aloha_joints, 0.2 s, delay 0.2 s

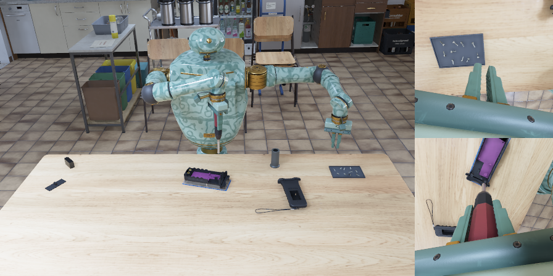R joints 108 1 -77 88 -129 130 -73, 426 59 303, -1 0 -100, -91 -42 1, 30. L joints 92 98 -87 97 -121 102 -50, 356 587 160, 0 0 -100, -30 -95 0, 10. Torso joints 273. Base. Camera 1936 128 1078, -87 -7 -48, -6 100 -4
[1.611, 1.713, -1.524, 1.698, -2.113, 1.784, -0.876, 0.09, 1.889, 0.019, -1.348, 1.541, -2.250, 2.270, -1.267, 0.27, 0.273, 0.000, 0.000, 0.000]

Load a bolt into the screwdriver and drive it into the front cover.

[1.610, 1.734, -1.639, 1.491, -2.018, 1.632, -0.773, 0.09, 1.899, 0.018, -1.344, 1.541, -2.246, 2.276, -1.268, 0.00, 0.270, 0.000, 0.000, 0.000]
